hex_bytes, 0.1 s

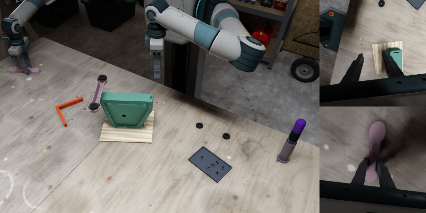R -710 964 1270, 0 100 0, 10 0 100, 29. L -7 727 954, 0 100 0, -3 0 -100, 55. Base. Camera 976, 0 70 72, 100 0 0

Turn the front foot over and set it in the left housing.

8028047D3800800800DA57ED80280081D7C67B891B800800800
